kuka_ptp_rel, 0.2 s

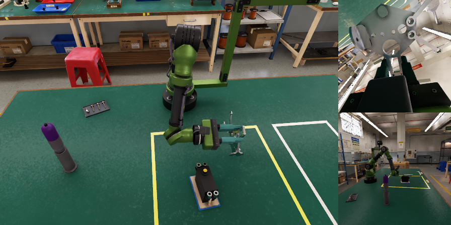R joints 5 42 -7 121 45 118 -2, 352 150 136, 6 100 -1, -93 6 37, 32. Camera 801 -128 683, -73 7 -68, 9 100 0

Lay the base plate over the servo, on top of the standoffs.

PTP_REL {A1 -5.94, A2 -10.01, A3 -7.27, A4 1.35, A5 5.06, A6 -6.67, A7 11.79}
GRIP(1.4)
